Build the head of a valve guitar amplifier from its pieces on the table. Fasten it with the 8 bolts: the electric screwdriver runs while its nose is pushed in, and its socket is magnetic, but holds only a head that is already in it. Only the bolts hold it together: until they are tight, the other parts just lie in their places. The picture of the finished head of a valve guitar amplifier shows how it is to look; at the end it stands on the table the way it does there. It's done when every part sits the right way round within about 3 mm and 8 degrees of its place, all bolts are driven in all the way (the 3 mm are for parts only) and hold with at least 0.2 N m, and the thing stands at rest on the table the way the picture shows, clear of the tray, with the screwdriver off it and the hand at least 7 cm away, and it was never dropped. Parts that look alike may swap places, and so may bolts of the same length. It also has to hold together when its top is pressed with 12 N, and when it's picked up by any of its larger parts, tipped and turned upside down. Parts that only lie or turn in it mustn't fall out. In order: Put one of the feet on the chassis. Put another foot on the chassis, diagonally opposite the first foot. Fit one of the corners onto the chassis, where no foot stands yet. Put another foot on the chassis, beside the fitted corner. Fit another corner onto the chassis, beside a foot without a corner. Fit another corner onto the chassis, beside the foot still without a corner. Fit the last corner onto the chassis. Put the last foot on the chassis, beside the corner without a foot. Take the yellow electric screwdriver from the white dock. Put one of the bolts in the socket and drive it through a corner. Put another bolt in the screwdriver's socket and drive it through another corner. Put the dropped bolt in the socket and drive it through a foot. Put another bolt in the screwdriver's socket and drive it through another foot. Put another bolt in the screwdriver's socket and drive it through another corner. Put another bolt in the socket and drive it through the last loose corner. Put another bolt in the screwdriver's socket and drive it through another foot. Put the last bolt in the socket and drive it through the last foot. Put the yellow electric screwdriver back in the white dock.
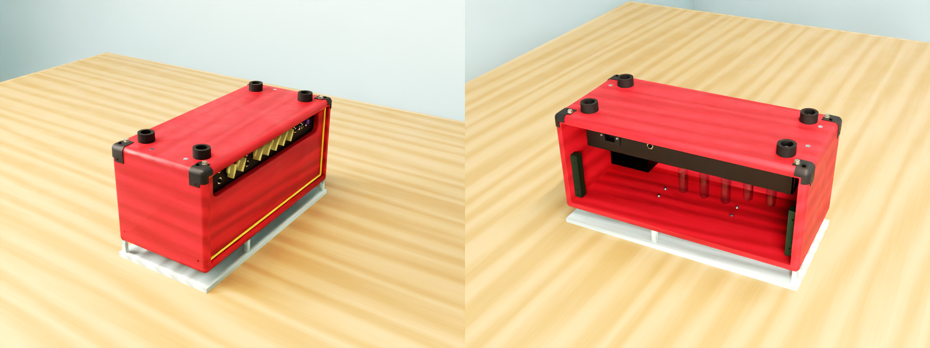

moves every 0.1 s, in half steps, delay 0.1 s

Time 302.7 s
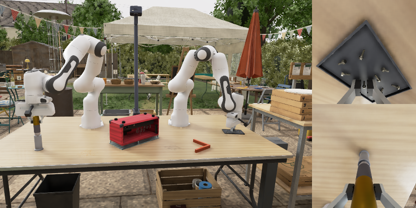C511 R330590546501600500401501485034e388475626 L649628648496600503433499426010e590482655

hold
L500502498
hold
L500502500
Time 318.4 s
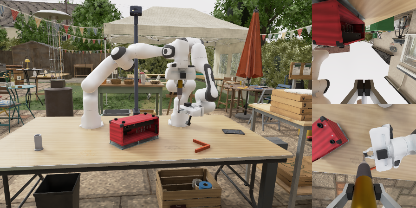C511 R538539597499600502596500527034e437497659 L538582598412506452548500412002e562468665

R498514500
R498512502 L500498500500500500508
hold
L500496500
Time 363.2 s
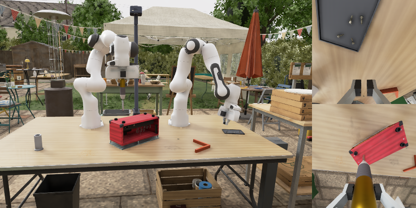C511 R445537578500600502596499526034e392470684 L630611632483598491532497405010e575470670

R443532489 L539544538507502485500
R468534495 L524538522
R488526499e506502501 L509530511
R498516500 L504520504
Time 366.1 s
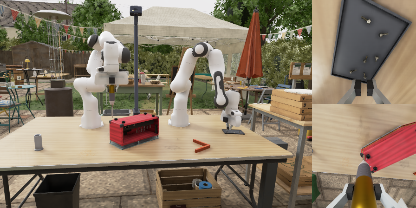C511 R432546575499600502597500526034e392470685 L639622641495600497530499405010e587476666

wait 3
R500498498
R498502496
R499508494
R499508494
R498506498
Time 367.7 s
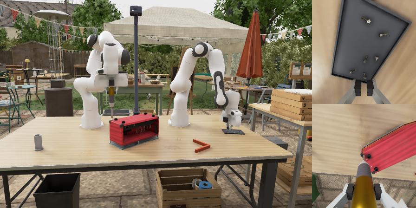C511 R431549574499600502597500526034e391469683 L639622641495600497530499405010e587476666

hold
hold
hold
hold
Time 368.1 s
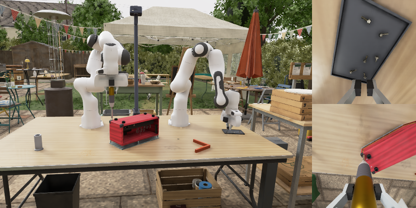C511 R431549574499600502597500526034e391469683 L639622641495600497530499405010e587476666

R500498500
R500496502
hold
R502496500
R502500498
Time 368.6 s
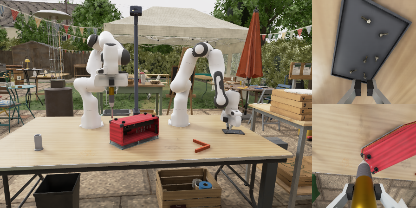C511 R431549574499600502597500526034e391469683 L639622641495600497530499405010e587476666

R502504498
R500504500
hold
hold
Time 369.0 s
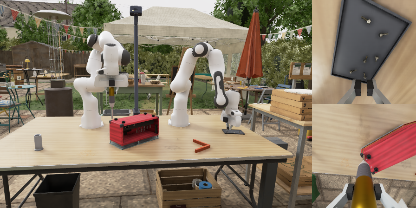C511 R431550574499600502597500526034e391469683 L639622641495600497530499405010e587476666

hold
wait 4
R500502500
R500506500
R500510500
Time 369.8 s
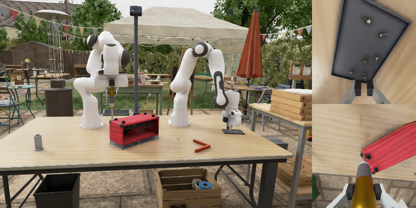C511 R432550574499600502597500526034e391469683 L639622641495600497530499405010e587476666

R500512500
R500514500
hold
hold
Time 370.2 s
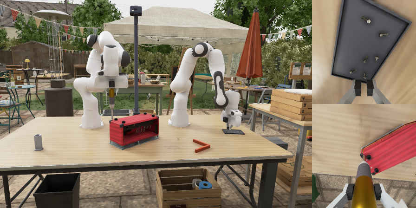C511 R432552574499600502597500526034e391469682 L639622641495600497530499405010e587476666

R500510502
hold
hold
R498512500
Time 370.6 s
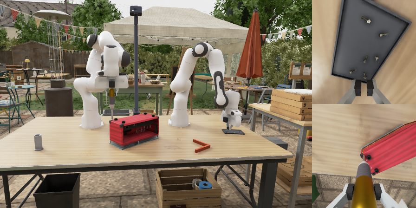C511 R432552574499600502597500526034e391469682 L639622641495600497530499405010e587476666

hold
hold
R500512502
hold
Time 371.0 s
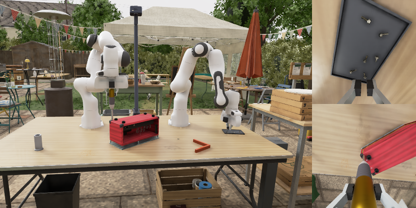C511 R432552574499600503597500526034e391469681 L639622641495600497530499405010e587476666

hold
hold
Re431480463
hold
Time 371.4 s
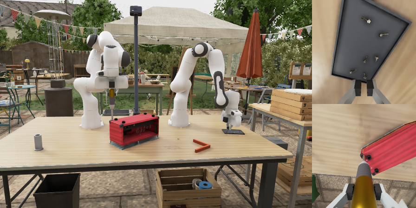C511 R432552574499600502597500526034e391469681 L639622641495600497530499405010e587476666

hold
hold
hold
hold
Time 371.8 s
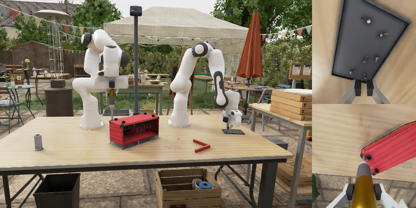C511 R432552574499600502597500526034e382466677 L639622641495600497530499405010e587476666

R500512502
hold
hold
hold
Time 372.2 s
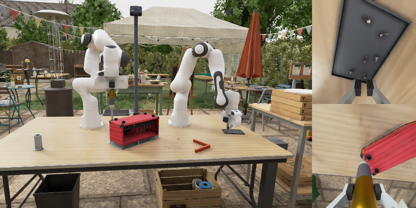C511 R432553574499600502597500526034e382466677 L639622641495600497530499405010e587476666

hold
hold
hold
hold
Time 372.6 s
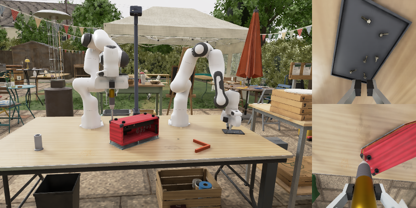C511 R432553574499600502597500526034e382466677 L639622641495600497530499405010e587476666

hold
hold
hold
hold
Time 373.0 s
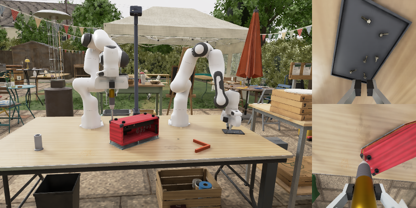C511 R432553574499600502597500526034e382466677 L639622641495600497530499405010e587476666

R498510502
hold
hold
R500510502 L500506500
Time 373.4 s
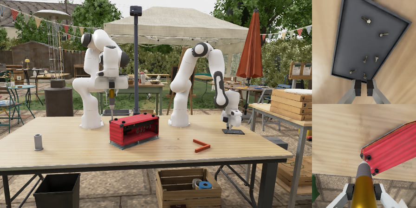C511 R432553574499600502597500526034e382466677 L639622641495600497530499405010e587476666

R500512500 L500516500
L498522498
L498520498
L498516498
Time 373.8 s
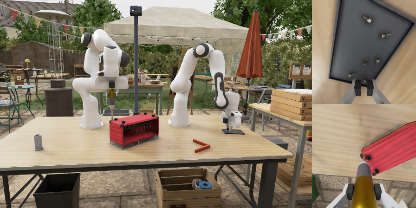C511 R432553574499600502597500526034e382466676 L639625641495600497530499405010e589478665

L498514500
L498508500
R498512502 L498504500
hold
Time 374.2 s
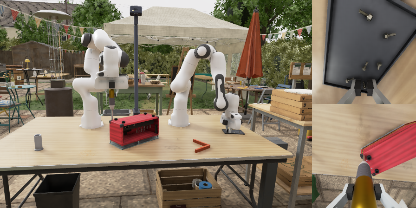C511 R432553574499600502597500526034e382466676 L639628641495600497530499405010e591480664

L500502500
hold
hold
hold
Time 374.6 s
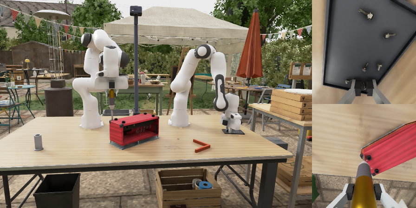C511 R432553574499600502597500526034e382466677 L639628641495600497530499405010e592480664

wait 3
L500502500
hold
L502502502
L502502502
R500512502 L502502502500500500497
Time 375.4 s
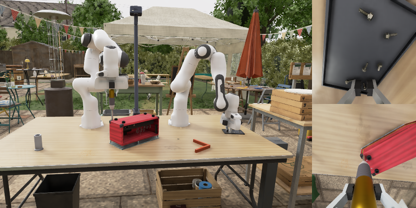C511 R432553574499600502597500526034e382466676 L639628641495600497530499405010e592480664

hold
hold
L500502500
L500502500500500500497
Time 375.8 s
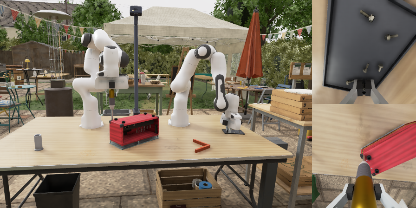C511 R432553574499600502597500526034e382466677 L639628641495600497530499405004e592480664

hold
R498514502
hold
hold
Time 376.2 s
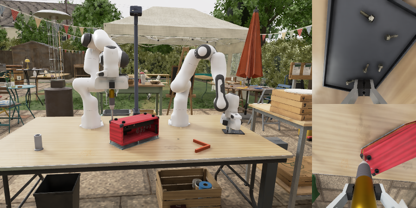C511 R432553574499600502597500526034e382466677 L639628641495600497530499405002e592480664

L500502500500500500508
R500512502
hold
hold
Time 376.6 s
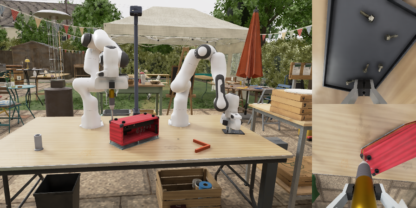C511 R432553574499600502597500526034e382466677 L639628641495600497530499405002e592480664

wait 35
R498514502
hold
hold
hold
hold
hold
hold
hold
hold
hold
hold
hold
hold
hold
hold
hold
hold
hold
hold
hold
hold
hold
hold
hold
hold
hold
hold
hold
hold
hold
hold
hold
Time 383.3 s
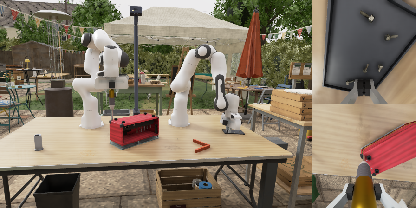C511 R432553574499600502597500526034e382466677 L639628641495600497530498405002e592480664

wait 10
R500510502 L498498500
R500498500 L498488498
R504482502 L496474496
R516466506500504500500 L489456487502500502500
R537452512498510500500 L476446474501502506500
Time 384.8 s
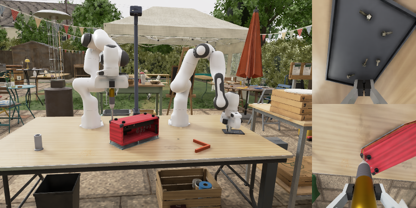C511 R432551574499600502597500526034e382466677 L638625640495600497530499405002e589478665

R563454516498520500500 L454446453499504514500
R585464518500532500500 L437456440498504522500
R593474517500546500500e520498478 L430462431497506532500
R595476515500554498500 L428466429496508540500
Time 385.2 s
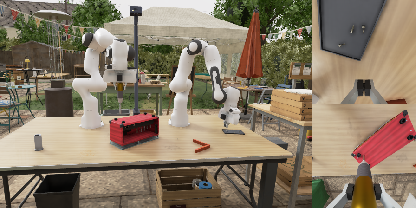C511 R447542578499600502600501506034e383466677 L628614630483599497528501404002e578472668

R595480515498558498500 L427470427496508546500
R593484519498560500500 L425472426493508548500
R592482523498562500500 L424470432493508548500
R590480525500562498500 L423466442493506548500
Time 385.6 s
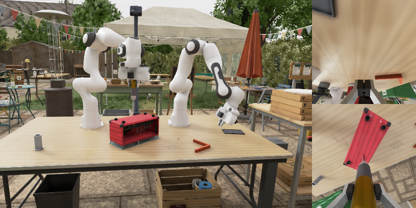C511 R467539582499600501592501461034e387466670 L612608615453588495521506402002e576472666

R592480525500560498500 L416464450491506547500
R594482525500560498500 L412462457491506547500
R592484523498560498500 L411462467491506547500
R590484523498558498500 L412464476491504547500
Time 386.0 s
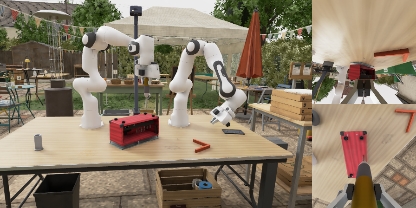C511 R486534587500600501565501424034e389466658 L593601604427568495514507401002e577473663

R592482525500558498500 L412462479491502547500
R592482525502560498500 L407460485491504547500
R592482523502560498500 L405460489489504549500e517510492
R594480521500560498500 L402458491489502547500
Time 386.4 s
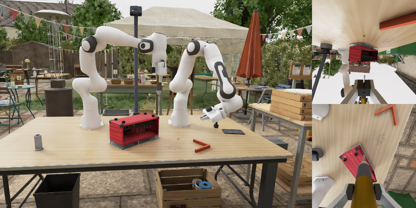C511 R506531593501600501524501403034e392471637 L574593601409541494508504400002e578474661

R595482519500558498500 L402458493492500543500
R595488519500552498500 L400460493492502537500
R591498517500538498500 L406468495493502527500
R581506516500524500500 L418478498496500518500
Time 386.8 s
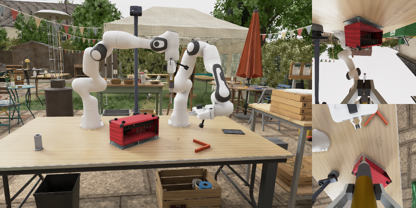C511 R526528597502600501483501402034e408482627 L552584599401513494506500400002e579475659

R557518511498512500500 L434488498499498510500
R534524505498506498500 L450494497
R514518501 L468498499
R502512500 L482500500
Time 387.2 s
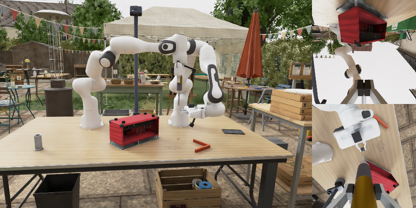C511 R537532599502600500474501404034e420491626 L539582599400507493507500400002e575474658

R498504502 L492500501
R498502500 L496500500
L498500500
hold
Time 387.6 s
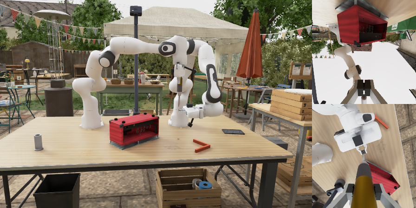C511 R537534599502600500474501403034e420491625 L537582599400507493507500400002e573474658

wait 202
R500500500
R498508502
R496514502
R496514500
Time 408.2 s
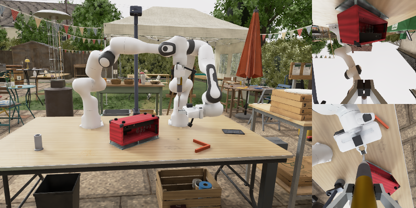C511 R537535599502600500474501403034e419491625 L537582599400507493507500400002e573474658

R498510498
R500508500 L500498500
R502506500
R502506500
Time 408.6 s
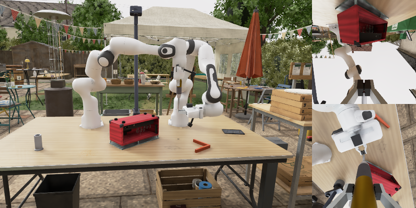C511 R536538599502600500474501403034e419491625 L537582599400507493507500400002e573473658

R502506500
R502506502
R500508500
R498508500
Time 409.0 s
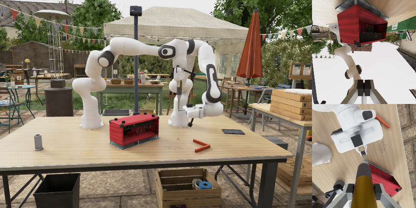C511 R537539599502600500474501403034e419491625 L537581599400507493507500400002e573473658

R498510498
R500510500
R500508500 L500498500500500502508
hold
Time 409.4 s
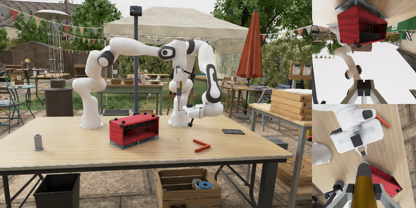C511 R537540599502600501474501403034e419491624 L538582599400507493507500400003e573473658

R498506500
hold
hold
R502504500
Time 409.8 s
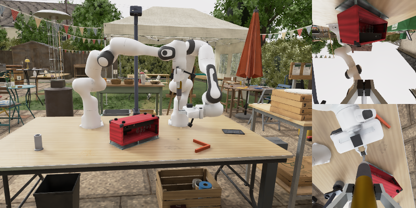C511 R537540599503600500474501403034e418490624 L538582599400506493507500400003e574474658

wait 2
R500506500
hold
R500504500
R500500500
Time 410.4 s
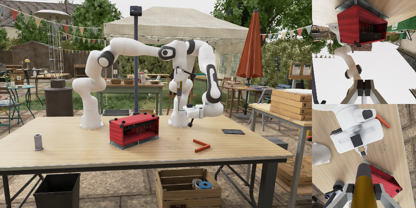C511 R537540599502600500474501403034e419491624 L538582599400506493507500400003e574474658

R500498502
hold
hold
R500500502
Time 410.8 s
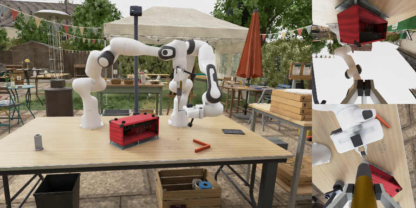C511 R537540599502600500474501403034e419491625 L538582599400506493507500400003e574474658

hold
hold
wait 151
L500500500500500500514
L500500500500500500512
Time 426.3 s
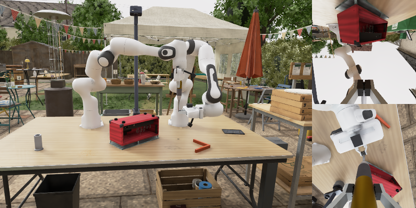C511 R537540599502600500474500403034e419491625 L538582599400506493507500400003e574474658

hold
hold
R500492496 L504500500
R500480498 L516498502
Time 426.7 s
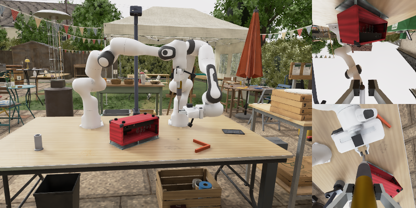C511 R537540600502600501474501403034e419491624 L538582599400506493507500400015e574474658

R494464497 L526504502501500494497
R479456488 L526518502504500484500
R454460474500504500500 L518530502509500473500
R427476461500510500500 L506534501512496457500
